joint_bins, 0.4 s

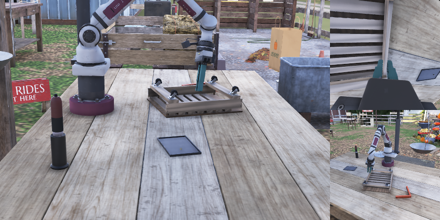R joints -6 40 92 -37 67 -16, 411 -26 101, -12 -28 -95, 27 -93 24, 10. Camera 271 -1607 475, 1 96 -28, 100 0 2

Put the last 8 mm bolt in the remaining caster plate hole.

178 146 94 142 140 7 32
